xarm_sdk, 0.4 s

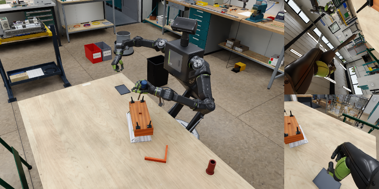R 450 -270 212, -13 40 -91, 97 26 -2, 2, tips 18 35 107, 18 59 108, 6 43 74, -10 40 66, -21 39 60. L 592 184 332, 97 -26 1, 25 95 -20, 0, tips 16 -43 124, 17 -52 123, 6 -42 77, -10 -38 74, -23 -36 71. Base. Camera 1196 1208 1103, -45 -69 -56, -84 54 2
right.set_servo_cartesian([449.6, -270.3, 211.7, -178.5, -24.8, 104.3])
right.set_gripper_position(15)
right.move_thumb(17.7, 34.5, 106.8)
right.move_index(18.1, 59.3, 108.0)
right.move_middle(6.2, 43.1, 74.0)
right.move_ring(-9.7, 40.2, 65.8)
right.move_little(-21.4, 38.6, 59.8)
left.set_servo_cartesian([592.2, 184.2, 332.0, -85.9, 78.6, -100.8])
left.set_gripper_position(0)
left.move_thumb(15.7, -42.6, 124.0)
left.move_index(16.8, -52.3, 123.2)
left.move_middle(5.9, -41.7, 76.9)
left.move_ring(-9.6, -38.4, 73.9)
left.move_little(-22.6, -36.4, 71.4)
base.move(0.0, 0.0, 0.0)

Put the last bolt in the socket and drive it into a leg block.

right.set_servo_cartesian([444.8, -290.2, 236.9, -179.3, -9.6, 107.8])
right.set_gripper_position(14)
right.move_thumb(17.9, 34.9, 106.9)
right.move_index(18.0, 59.1, 107.9)
right.move_middle(6.1, 43.1, 74.1)
right.move_ring(-9.7, 40.2, 66.0)
right.move_little(-21.3, 38.6, 59.9)
left.set_servo_cartesian([645.8, 256.8, 325.6, -154.7, 84.8, -162.3])
left.move_thumb(17.7, -57.2, 118.2)
left.move_index(18.7, -40.7, 117.5)
left.move_middle(5.9, -42.4, 72.7)
left.move_ring(-9.7, -40.5, 65.8)
left.move_little(-20.7, -38.8, 59.6)
base.move(0.0, -0.2, 0.0)
